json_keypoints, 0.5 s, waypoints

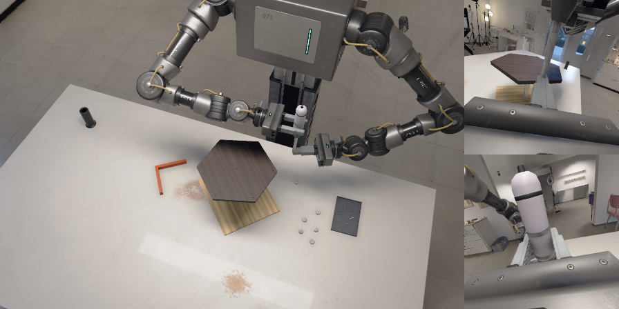R 337 142 387, -9 100 0, 100 9 0, 34. L 336 137 244, 43 -90 -2, -90 -43 0, 0. Base. Camera 1138 277 1402, -50 -24 -83, -40 92 -3
{"right": {"points": [347.9, 22.7, 386.7, 310.6, 140.0, 386.6, 364.4, 144.6, 386.8]}, "left": {"points": [283.9, 245.6, 246.1, 326.6, 133.0, 244.2, 344.6, 141.6, 244.1]}, "base": [0.0, 0.0, 0.000]}

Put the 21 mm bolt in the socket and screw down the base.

{"right": {"points": [347.7, 22.8, 385.0, 327.3, 141.5, 384.8, 347.2, 143.3, 384.8]}, "left": {"points": [282.9, 245.7, 241.9, 325.7, 133.1, 241.1, 343.7, 141.7, 241.0]}}
